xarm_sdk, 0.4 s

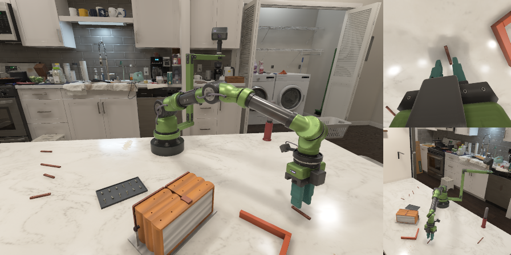R 609 -52 37, 7 -1 -100, -48 -88 -3, 28. Camera 634 -599 417, -59 74 -33, 78 62 0
arm.set_servo_cartesian([609.0, -52.1, 37.5, -178.4, -3.6, -28.9])
arm.set_gripper_position(250)

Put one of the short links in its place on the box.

arm.set_servo_cartesian([607.8, -57.4, 25.0, -179.7, -0.7, -23.8])
arm.set_gripper_position(167)
